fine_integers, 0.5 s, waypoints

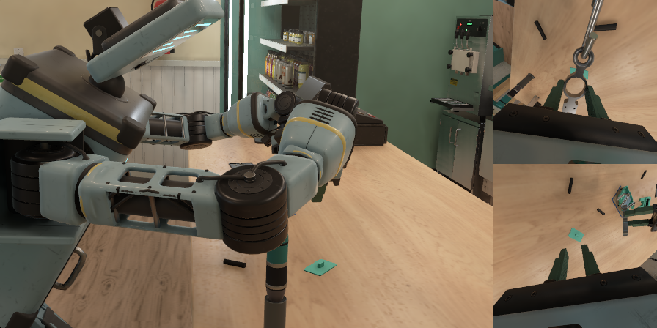R 547 -38 240, 0 51 -86, -1 86 51, 26. L 556 232 175, 0 -53 -85, 84 46 -29, 40. Base. Camera 300 -1099 578, 9 96 -26, 100 -9 2
54745,-3773,24010,142,-30266,-8363,2645,55636,23162,17505,13396,24500,-7061,4025,0,0,0

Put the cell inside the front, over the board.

54721,-3770,24001,157,-30271,-8354,2645,53793,35845,17428,22074,19039,-2873,3030,-1,7,0
